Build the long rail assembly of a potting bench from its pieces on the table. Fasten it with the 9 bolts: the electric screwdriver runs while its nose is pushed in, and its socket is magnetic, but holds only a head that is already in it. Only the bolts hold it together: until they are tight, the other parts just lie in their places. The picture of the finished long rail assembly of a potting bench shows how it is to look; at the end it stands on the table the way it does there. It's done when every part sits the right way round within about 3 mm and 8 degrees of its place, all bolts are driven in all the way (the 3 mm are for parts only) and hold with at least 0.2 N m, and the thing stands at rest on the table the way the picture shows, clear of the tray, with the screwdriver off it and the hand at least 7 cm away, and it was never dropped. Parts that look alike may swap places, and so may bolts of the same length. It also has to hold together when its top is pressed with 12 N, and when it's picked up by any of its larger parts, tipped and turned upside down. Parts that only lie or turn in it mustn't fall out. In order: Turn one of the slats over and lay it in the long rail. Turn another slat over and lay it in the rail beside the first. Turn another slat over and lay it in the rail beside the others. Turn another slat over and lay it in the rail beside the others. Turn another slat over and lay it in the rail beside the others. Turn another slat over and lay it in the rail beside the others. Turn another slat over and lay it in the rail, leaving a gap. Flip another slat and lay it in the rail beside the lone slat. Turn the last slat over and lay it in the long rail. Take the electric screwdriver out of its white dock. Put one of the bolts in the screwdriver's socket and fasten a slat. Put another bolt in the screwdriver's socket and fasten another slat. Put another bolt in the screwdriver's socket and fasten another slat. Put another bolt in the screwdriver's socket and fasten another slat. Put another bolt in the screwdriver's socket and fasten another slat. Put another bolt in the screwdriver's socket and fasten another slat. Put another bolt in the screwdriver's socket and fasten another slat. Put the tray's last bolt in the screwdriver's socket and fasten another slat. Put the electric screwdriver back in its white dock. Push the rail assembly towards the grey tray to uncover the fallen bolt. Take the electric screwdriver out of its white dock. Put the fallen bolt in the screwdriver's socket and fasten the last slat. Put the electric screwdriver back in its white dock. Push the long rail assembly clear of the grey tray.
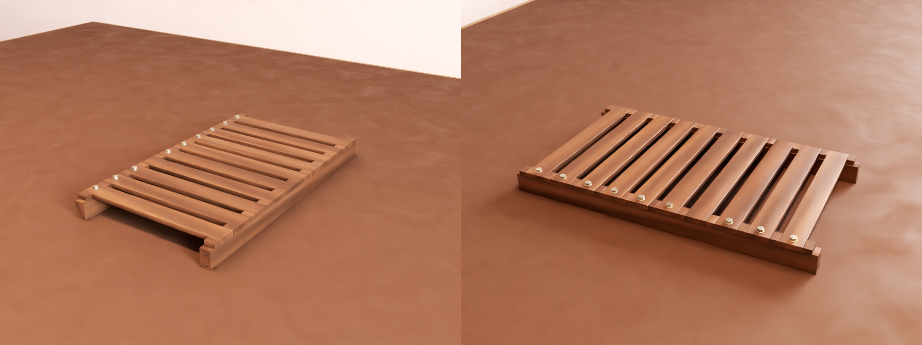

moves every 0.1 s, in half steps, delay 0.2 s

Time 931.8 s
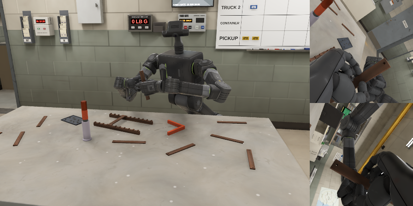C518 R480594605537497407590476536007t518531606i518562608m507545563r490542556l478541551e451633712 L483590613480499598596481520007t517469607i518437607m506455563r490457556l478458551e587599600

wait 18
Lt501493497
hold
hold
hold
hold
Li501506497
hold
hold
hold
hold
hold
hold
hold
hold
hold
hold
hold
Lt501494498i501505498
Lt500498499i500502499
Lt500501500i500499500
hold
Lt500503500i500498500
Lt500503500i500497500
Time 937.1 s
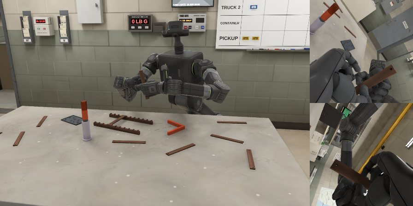C518 R479594608536497407590476536007t518531606i518562608m507545563r490543556l478541551e450634714 L485590604479500598596481520018t517476606i517430607m506456574r490460566l479461559e585599599

R488514521528512501500t501503498 L517522462482480478500
R484516520532514500500 L519526456481478476500
R484520520532516500500 L519526456479478473500
R484520520532516500500 L519526456479478473500
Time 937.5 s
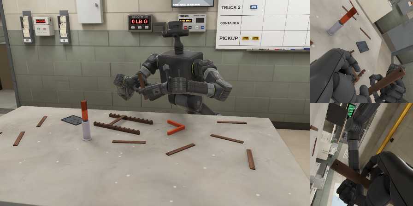C518 R476598611529513405593471525007t518531606i518562608m507545563r490543556l478541551e445633718 L488595596469512594590472533018t517476606i517430607m506456574r490460566l479461559e588597599

R486518520532514500500t499503498 L519524460481478474500
R486518520534516500500 L519526460481478474500
R486520520534516500500 L517524458479478473500
R484518518534516500500 L517524456479478473500
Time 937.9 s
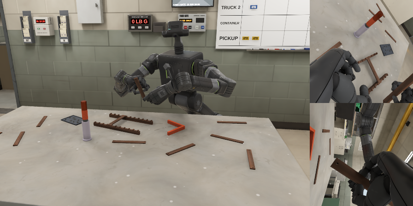C518 R472604615519535408594467507007t519531606i518562608m507545563r490543556l478541551e438628724 L492602586459531586577461551018t517476606i517430607m506456574r490460566l479461559e593592599

R484518518534514498500e475462507 L517524456481478474500
R484518518532514500500 L517526456481478474500
R484518518532516500500 L515528455479478473500
R486518516534516500500 L515530457479478473500
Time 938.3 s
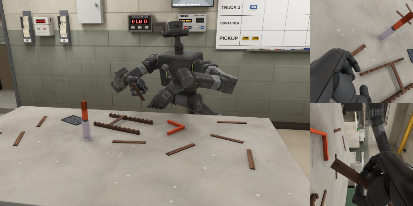C518 R468610620509557418594468488007t518531606i518562608m507545563r490543556l478541551e432621727 L496609575454551573559456568018t517476606i517430607m506456574r490460566l479461559e594587599

R484520516534516500500 L515528459479478473500
R484522518534516500500 L513526461481478474500
R484520520534516500500 L511528461481476472500
R486518518532514500500 L511526461479478473500e478482497
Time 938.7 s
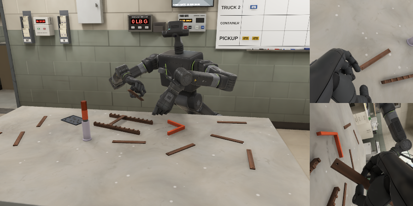C518 R465615624501575434592473470007t518531606i518562608m507545563r490543556l478541551e429614727 L499616565455569557539457582018t517476606i517430607m506456574r490460566l479461559e594584599

R486520518532514500500 L513526459479478473500
R486520516532514500500 L515526457481478474500
R484522514534516500500 L515528457481478474500
R484522514534516500500 L513528457479478473500
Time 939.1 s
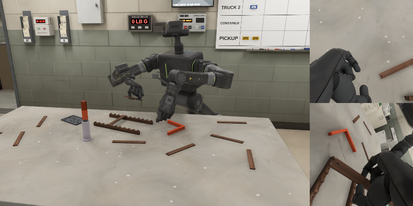C518 R461620629495589454587482455007t518531606i518562608m507545563r490543556l478541551e428609725 L502623555462584540517464592018t517476606i517430607m506456574r490460566l479461559e590581598

R484520516534516500500 L515530457479478473500
R484520516532514500500 L515530459479478473500
R484522516532514500500 L515530459481478474500
R484524516532516500500 L513530459481478474500
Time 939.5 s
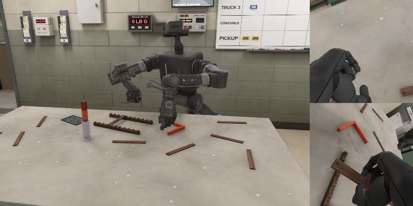C518 R458625633491597478582495442007t518531606i518562608m507545563r490543556l478541551e428605721 L507630544474594522496476597018t517476606i517430607m506456574r490460566l479461559e583580598

R484522516532516502500 L515530459481478474500
R484518514526512501500 L512526467482482478500
R489514511518508500500 L507518477488486484500
R495506507510504499500i501493497 L503508488493492491500
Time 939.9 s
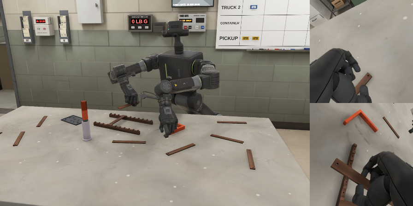C518 R455630637489599502575509434007t518531606i518562608m507545563r490543556l478541551e429602717 L510637535490599507477491597018t517476606i517430607m506456574r490460566l479461559e572581598

R500500504
hold
hold
hold
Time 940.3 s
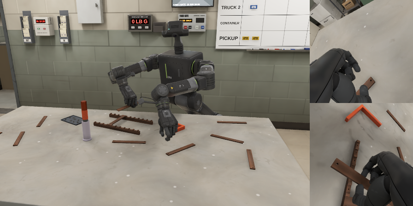C518 R454632638490599509573513433007t518531606i518562608m507545563r490543556l478541551e430601716 L511639532495600503472496596018t517476606i517430607m506456574r490460566l479461559e567582599

hold
B501497503
B505488512
B511475526
B517462540
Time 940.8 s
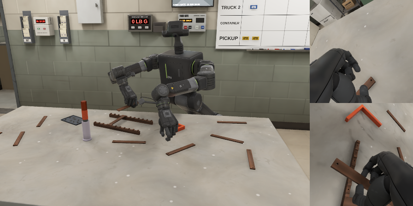C518 R454631638490599509574513434007t518531606i518562608m507545563r490543556l478541551e429601716 L512639532495600503472496596018t517476606i517430607m506456574r490460566l479461559e567582599

B521452550
R496498504500500500500 B524447554
B524447555
B522452551
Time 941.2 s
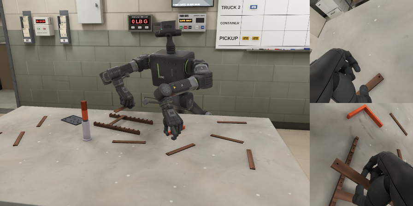C518 R447632632489599507581513443007t518531606i518562608m507545563r490543556l478541551e416601708 L518639535495600502460496592018t517476606i517430607m506456574r490460566l479461559e564582607

B518460543
R506496501 B513471531
B506485516
hold
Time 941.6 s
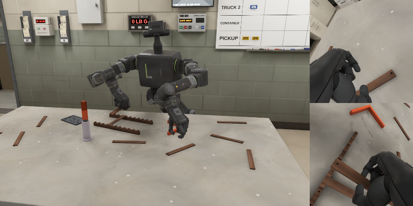C518 R441632625488599506589513456007t518531606i518562608m507545563r490543556l478541551e399601694 L525639538495600501447496585018t517476606i517430607m506456574r490460566l479461559e561582617

hold
hold
hold
hold
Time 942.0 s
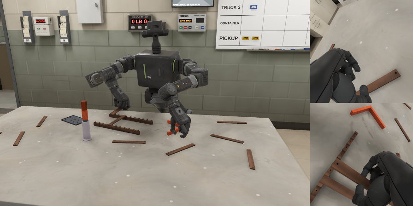C518 R442631624488599505589514457007t518531606i518562608m507545563r490543556l478541551e396601691 L527639539495600501446496584018t517476606i517430607m506456574r490460566l479461559e561582619

Rt499503499
hold
hold
Rt500503498
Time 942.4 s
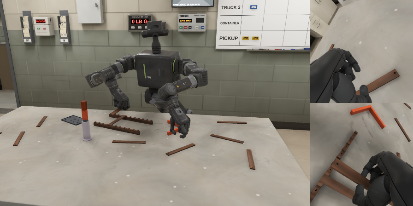C518 R441632624488599505589513457007t518531606i518562608m507545563r490543556l478541551e396601691 L527639538495600501446496584018t517476606i517430607m506456574r490460566l479461559e561582619

hold
hold
hold
hold
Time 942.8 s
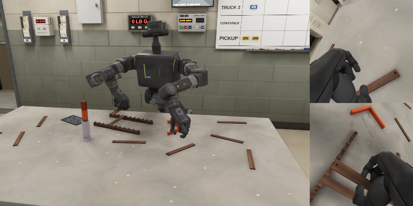C518 R441631624488599505589513457007t518531607i518562608m507545563r490543556l478541551e396601691 L527639538495600501446496584018t517476606i517430607m506456574r490460566l479461559e561582619

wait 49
R500508502
R502524502498502504500t500504498
R502542504495502507500
R502554504495502507500
R502558504495502507500
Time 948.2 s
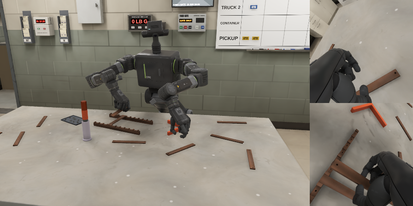C518 R441635624486599505589515456007t518531607i518562608m507545563r490543556l478541551e396602691 L527639538495600501446496584018t517476606i517430607m506456574r490460566l479461559e561582619

R504554502495502505500
R502542504498502504500i501494497
R500530504
R498516502
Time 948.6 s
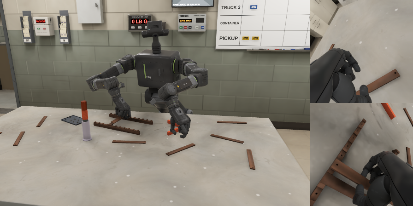C518 R442647624481598502587517454007t518531607i518562608m507545563r490543556l478541551e396608693 L527639538495600501446496584018t517476606i517430607m506456574r490460566l479461559e561582619

R500506502
R502504502
R504504500
R504504500
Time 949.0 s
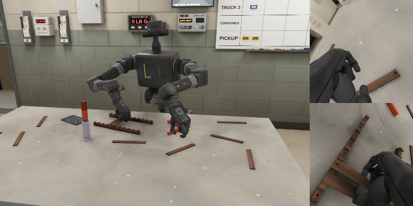C518 R442649624481598502587518454007t518531606i518562608m507545563r490543556l478541551e396610694 L527639539495600501446496584018t517476606i517430607m506456574r490460566l479461559e561582619

R502502500
R502502502498500498500
hold
R502504502498500496500
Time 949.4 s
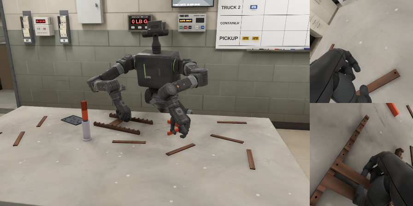C518 R442650624481598502587518454007t518531606i518562608m507545563r490543556l478541551e397610693 L527639539495600501446496584018t517476606i517430607m506456574r490460566l479461559e560582619

R502504502501500494500
hold
Rt500503499
hold
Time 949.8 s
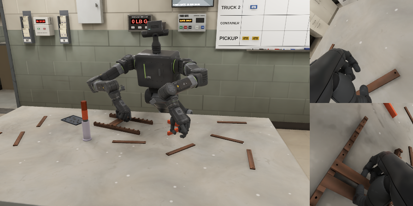C518 R442650624484599501587515454007t518531606i518562608m507545563r490543556l478541551e397610694 L527639539495600501446496584018t517476606i517430607m506456574r490460566l479461559e560582619

R500504500
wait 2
Rt500501500i501497499
Rt499500500i500500501
Rt500499500i500501500
Rt499498500i499502499
Rt499497501i499502499
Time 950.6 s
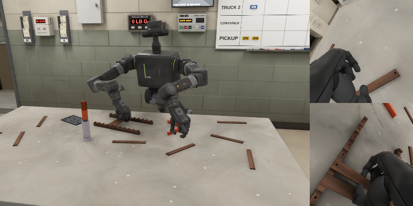C518 R442650624484599501587515454007t518531606i519562609m507545563r490543556l478541551e397610694 L527639539495600501446496584018t517476606i517430607m506456574r490460566l479461559e560582619

Rt499497501i499503500
Rt499497501i500502500
Ri500501500
R500494502t499495502i500502500
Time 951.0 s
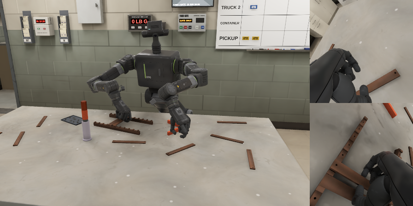C518 R443650623484599501587515454011t518529605i518565608m507545563r490543556l478541551e397611694 L527639539495600501446496584018t517476606i517430607m506456574r490460566l479461559e560582619

R500480502t499495502
R500466502
R500460504t500501500i500501500m500499504r500499502l500499502
R500470504m500498507r500499504l500499503
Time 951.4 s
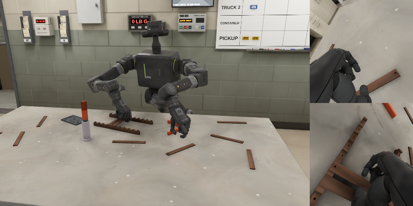C518 R443649623484599502587515454016t517524606i517567608m507545563r490543556l478541551e397610694 L527639538495600501446496584018t517476606i517430607m506456574r490460566l479461559e561582619

R500484504m500498508l501497504
Rt500501500m500500506r500498506l501499505
R500498502m500501504
Rm500501503r500500503l500500503
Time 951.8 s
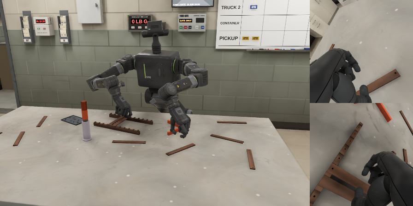C518 R443643624484599501587515454015t517525606i517568608m507543569r490542559l478540554e396608693 L527639539495600501446496584018t517476606i517430607m506456574r490460566l479461559e561582619

Rr500500502
Rr500500502l500500502
hold
hold
hold
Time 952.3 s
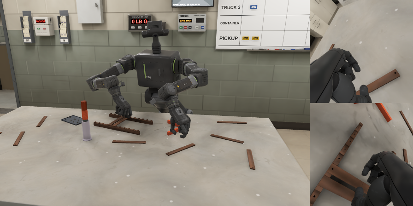C518 R443643624484599501587515454015t517526606i517568608m507544574r490540565l479539559e396607693 L527639538495600501446496584018t517476606i517430607m506456574r490460566l479461559e561582619

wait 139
L500504504
L500516504
L500538502
L500560502
L500568502
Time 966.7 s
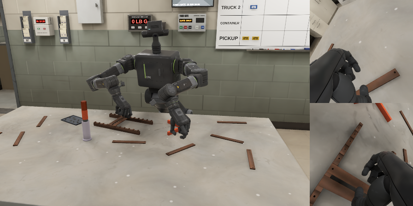C518 R443643624484599501587515454015t517526606i517568608m507544574r490540566l479539560e396608693 L527642539495600501446496584018t517476606i517430607m506456574r490460566l479461559e560584619

L500560502
L500544504
L498530504498502500500
L500516502
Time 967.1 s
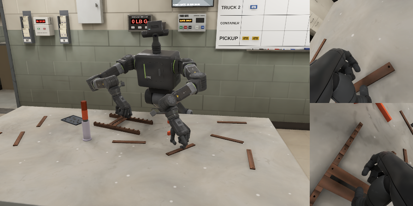C518 R443643623484599502587515454015t517526606i517568608m507544574r490540566l479539560e396608693 L527654538495600502446496584018t517476606i517430607m506456574r490460566l479461559e559590619

L500506502
hold
Li500499501
hold
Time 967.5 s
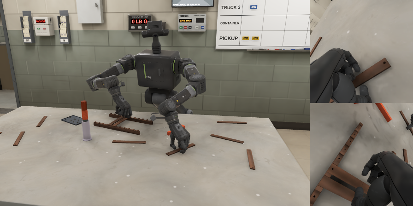C518 R443643624484599501587515454015t517526606i517568608m507544574r490540566l479539560e396607693 L527659538495600501447497584018t517476606i517430607m506456574r490460566l479461559e558592619

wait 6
Li499499502
hold
Lt500499500
R498496502498500498500 L500500504502500500500i500501500
R496494504496498498500 Lt500497499i500503499m500500499r500500499
R493490505495498495500 Lt500494498i501506498m500500497r500500497l500500497
R491484507491498495500 Lt500493498i501507498l501500497
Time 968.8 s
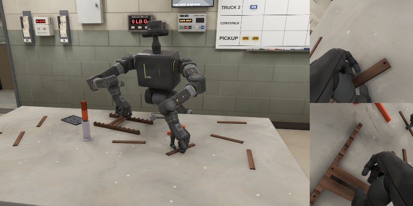C518 R443643624485599501588514454015t517526606i517568608m507544574r490540566l479539560e396608693 L527659538495600501446496584017t517476606i517431608m506456574r490460566l479461559e558592619

R487478511487496492500 Li501504499m500500497r500500497
R484476512485494490500 L500498504t501496499i501504499m500500497r500500497l501499497
R484474514483494490500e474502533 Lm500500497
R484474512483496490500 Lt500496499i500505499m500500497r500500497l500500498
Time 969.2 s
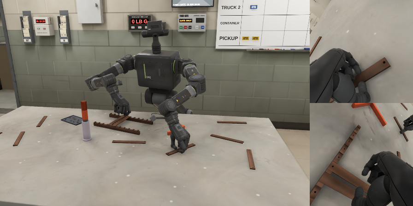C518 R441640624489599493589507455015t517526606i517568608m507544574r490540566l479539560e393608697 L527659538495600501446496584008t517470605i518436606m506456570r490460562l479461556e558593619

R482474512483496488500 Lt500495499m500500497r500499497l500500498
R484476514483494488500 Li501506499m500500497l500500498
R482476516483494488500t500499500i500501500 L500498502t501495499i501507498m500500497r500499498l500499498
R482476514483494490500 L500496502r500499498
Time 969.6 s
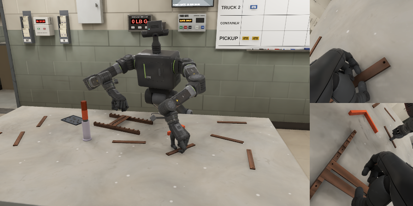C518 R438636626498598481591494458015t517526606i517568608m507544574r490540566l479539560e388609704 L527659539495600501447496584007t517469605i518436607m506456566r490460559l479460553e558592619

R484476512483496490500 Lm500499498l500499499
R486476513483496488500 L500496502r499499499l500499499
R486474514483494488500 L500494504m500499499r499499499
R484474512483494490500 L500492504
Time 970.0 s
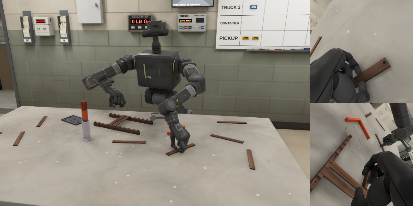C518 R435631628506595469591482463016t517525606i517569608m507544574r490540566l479539560e384611711 L527659539495600502447496584008t517469606i518437607m506456563r490458557l479459551e558592619

R484476512483494490500 L500478502500498502500r500499499
R482478512483496488500 L500462502t500494497
R484478514483496488500 L488444513503502506500t500493497i501507497e510470497
R484476514483494490500 L470434529509506513500
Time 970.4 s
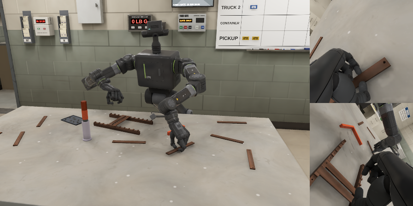C518 R432627629515589458591471470016t517525606i517569608m507544574r490540566l479539560e381613719 L526656539494600502446495584008t518469606i518437607m506455563r490458556l478459551e559592619

R484474514483494490500 L454432545514508522500
R486476513483494488500 L443444558517510526500
R486478513483496490500 L436456563519512528500
R484476512483496490500 L432462563521512531500e510490501
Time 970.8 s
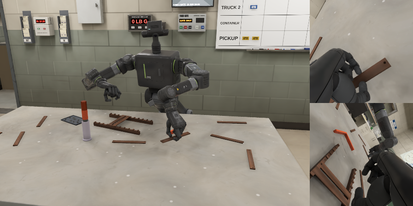C518 R429622631523582448589460477016t517525606i517569608m507544574r490540566l479539560e380615726 L519644546483598509451484586008t518469606i518437607m506455563r490457556l478459551e563585619

R484476514483494490500 L432462561521512531500
R484478514483494488500 L434460561521512531500
R484480512483494488500t500499500i500501500 L434460563521512531500
R485478510483496490500 L432462563521512531500
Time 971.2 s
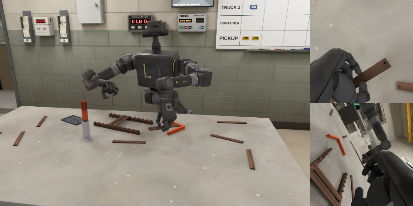C518 R426618633531573439586451486016t517525606i517569608m507544574r490540566l479539560e379618731 L504635559464590524464463586008t518469606i518437607m506455563r490457556l478459551e566583619

R485478510483496490500e502510516 L432464563521512531500e496502500
R485476510483494490500 L432462561521512531500
R485476510483494488500 L432460561519512530500
R485478510483494488500 L430462562519512530500
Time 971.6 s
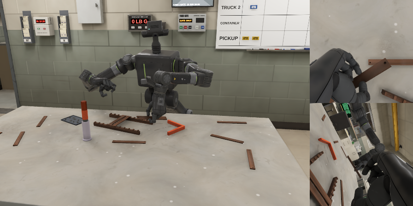C518 R423613634539562432582443495017t517524606i517570608m507544574r490540566l479539560e380621736 L488627573449576539481445581008t518469606i518437607m506455563r490457556l478459551e567584620

R485478510483494490500 L430464562521510531500
R484476512483496490500 L434466561521510531500
R486478513483496490500 L436466561519512530500e486514498
R488478513483494490500 L436466563519512530500
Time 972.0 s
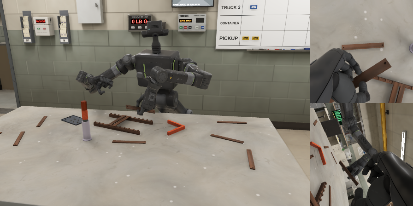C518 R420608636546550427578437506017t517524606i517570608m507544574r490540566l479539560e382624738 L473619586438557553500432574008t518469606i518437607m506455563r490457556l478459551e565586619

R488480513483494488500 L434466563519512530500
R487480511483494488500 L432466561519512530500
R485480510483494490500 L428466562521512531500
R487478511483494490500 L430466562521510531500
